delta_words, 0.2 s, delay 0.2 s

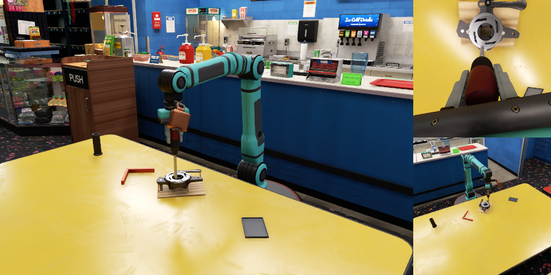R -125 420 1196, 0 100 -1, 92 0 38, 37. Base. Camera 1424, 0 33 95, 100 0 0

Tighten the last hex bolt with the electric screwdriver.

R left 47 away 35 tipaway 0 close 10 B500500500
